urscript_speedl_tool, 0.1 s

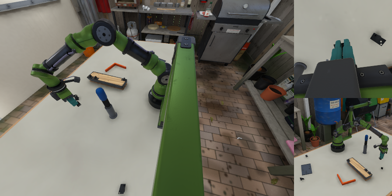R -427 468 334, 0 100 1, -77 -1 64, 7. Camera 540, 0 78 62, 100 0 0

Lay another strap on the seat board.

speedl(in_tool([-0.180, 0.141, -0.034, 0.01, -0.04, -0.26]), a=5)
rq_move(254)
